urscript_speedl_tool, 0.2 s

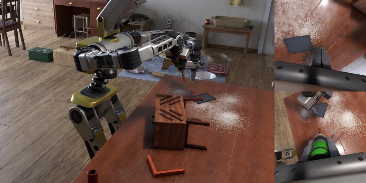R 238 561 1573, 29 81 50, 86 0 -50, 37. L 341 716 1764, 0 100 -2, -99 -1 -15, 2. Base. Camera 885, 1 41 91, 100 -2 0

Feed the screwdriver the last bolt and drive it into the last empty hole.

speedl(in_tool([0.000, 0.000, 0.000, 0.00, 0.00, 0.00]), a=5) # right
rq_move(255) # right
speedl(in_tool([0.070, 0.045, -0.025, -0.08, 0.53, 0.90]), a=5) # left
rq_move(255) # left
set_base([0.000, 0.000, 0.00])
